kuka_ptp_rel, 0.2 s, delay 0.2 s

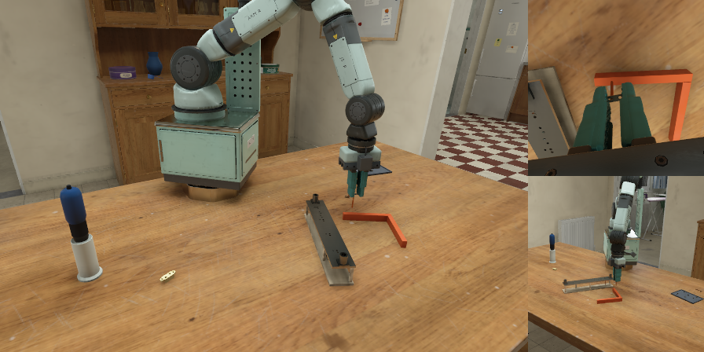R joints -90 51 -12 104 25 26 41, 76 447 85, -1 3 -100, -33 94 3, 14. Camera 911 387 472, -89 -21 -40, -24 97 2

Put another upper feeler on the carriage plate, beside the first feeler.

PTP_REL {A1 6.94, A2 -1.35, A3 5.81, A4 1.44, A5 -4.35, A6 -0.85, A7 -12.13}
GRIP(0.4)
